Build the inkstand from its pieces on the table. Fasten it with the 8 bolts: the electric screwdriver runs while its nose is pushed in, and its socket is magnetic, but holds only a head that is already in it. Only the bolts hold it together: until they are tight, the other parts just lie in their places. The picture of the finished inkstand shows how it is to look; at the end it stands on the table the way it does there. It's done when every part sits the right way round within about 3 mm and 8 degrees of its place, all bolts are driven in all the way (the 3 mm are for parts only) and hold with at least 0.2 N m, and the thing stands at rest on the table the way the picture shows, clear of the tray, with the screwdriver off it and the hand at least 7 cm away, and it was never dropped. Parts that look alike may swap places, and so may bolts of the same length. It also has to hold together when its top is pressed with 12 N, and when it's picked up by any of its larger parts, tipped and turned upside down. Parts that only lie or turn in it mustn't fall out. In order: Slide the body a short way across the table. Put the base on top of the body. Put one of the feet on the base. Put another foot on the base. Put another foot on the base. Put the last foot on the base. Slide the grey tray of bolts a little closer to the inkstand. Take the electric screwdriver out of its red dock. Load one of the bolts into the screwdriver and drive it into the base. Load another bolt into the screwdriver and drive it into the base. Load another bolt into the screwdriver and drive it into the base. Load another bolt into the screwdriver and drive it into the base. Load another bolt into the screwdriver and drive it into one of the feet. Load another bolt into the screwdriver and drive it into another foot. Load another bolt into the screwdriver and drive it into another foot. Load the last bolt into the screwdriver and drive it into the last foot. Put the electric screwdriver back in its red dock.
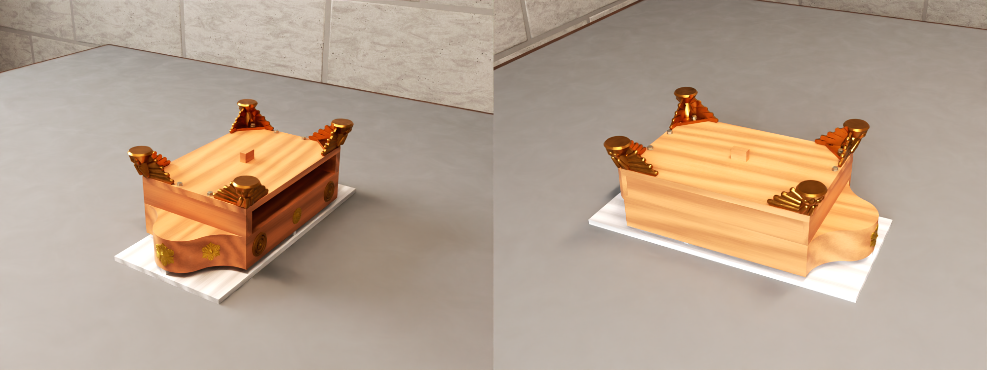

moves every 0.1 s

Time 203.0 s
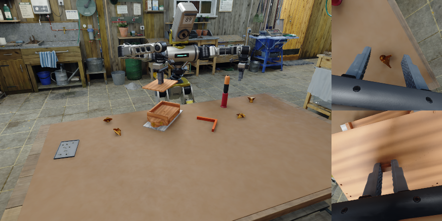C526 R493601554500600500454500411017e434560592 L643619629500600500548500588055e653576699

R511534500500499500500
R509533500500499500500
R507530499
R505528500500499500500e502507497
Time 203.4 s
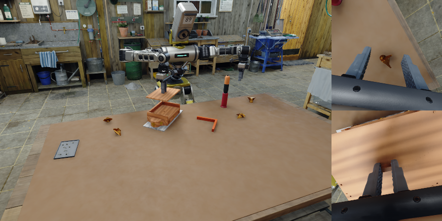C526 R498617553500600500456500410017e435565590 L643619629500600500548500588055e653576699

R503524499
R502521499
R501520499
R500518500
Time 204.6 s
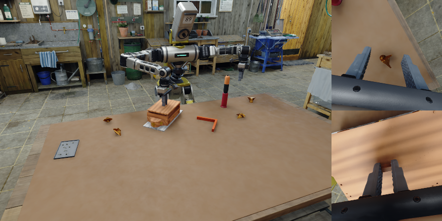C526 R498638553500600500457500410017e436573588 L643619629500600500548500588055e653576699

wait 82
R500500500
R500501499
R499501500
R499502501
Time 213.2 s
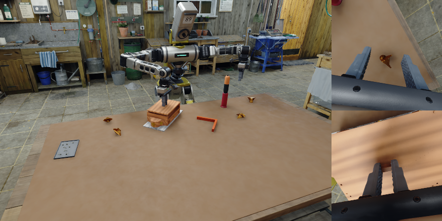C526 R498638553500600500457500410017e436573588 L643619629500600500548500588055e653576699

R499502500
R500502500
R500502500500499499500
hold
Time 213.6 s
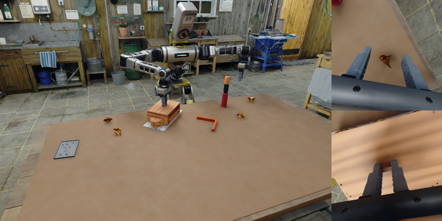C526 R498639553500600500457500410017e436573588 L643619629500600500548500588055e653576699

R500500501500500500500
R500500501
R500500501500501500500
R500501500
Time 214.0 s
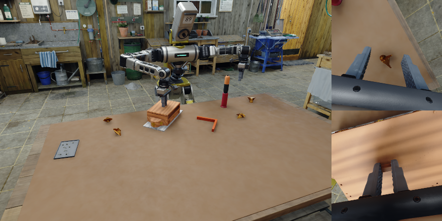C526 R498639553500600500457500410017e436573589 L643619629500600500548500588055e653576699

R500501500500500500500
R500501500500499500500
hold
R501500500
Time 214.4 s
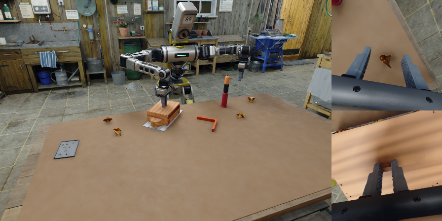C526 R498640553500600500457500410017e436574589 L643619629500600500548500588055e653576699

hold
R501500501500501500500
hold
R500501501500500500500
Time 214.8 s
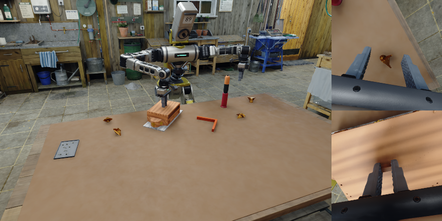C526 R498640553500600500457500410017e436574588 L643619629500600500548500588055e653576699

R499501501500499500500
hold
R499501500
R499501499
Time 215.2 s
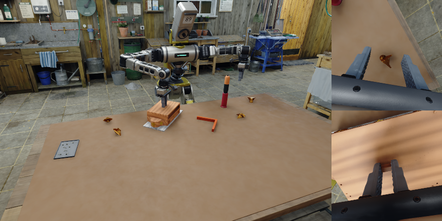C526 R498640553500600500457500410017e435574589 L643619629500600500548500588055e653576699

R500501499500501500500
R501501499
R501502500500500500500
R501502500500499500500
hold
R500502500
R500502500500500500500
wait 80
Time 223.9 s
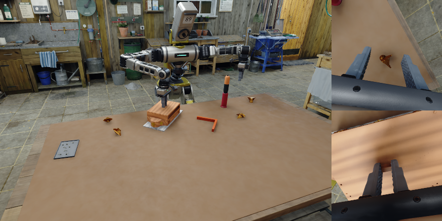C526 R498640553500600500457500410017e436574588 L643619629500600500548500588055e653576699

R500502500500500500509
hold
R500501501500500500515
R500500501500500500505
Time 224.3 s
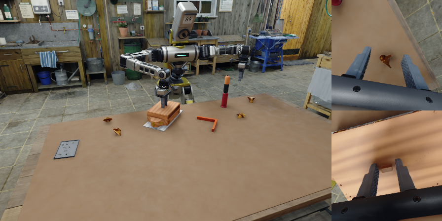C526 R498640553500600500457500410032e436574588 L643619629500600500548500588055e653576699

hold
R500499499
R500499499500500500508
hold
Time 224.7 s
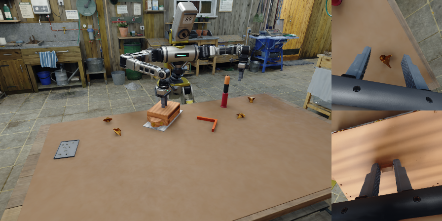C526 R498640553500600500457500410031e436574588 L643619629500600500548500588055e653576699

R500497500500500500508
R500492500
R500486500500500500508
R500481500
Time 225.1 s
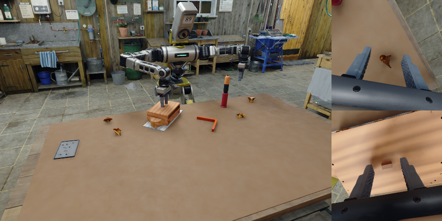C526 R498638553500600500457500410047e435573589 L643619629500600500548500588055e653576699

R499478500500500500503e499489502
R499482500
R499488500
R499494500
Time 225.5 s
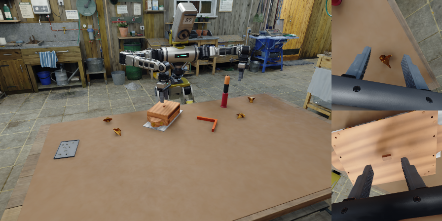C526 R497629553500600500457500410050e435569589 L643619629500600500548500588055e653577699

R500498500
hold
hold
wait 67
B501500500
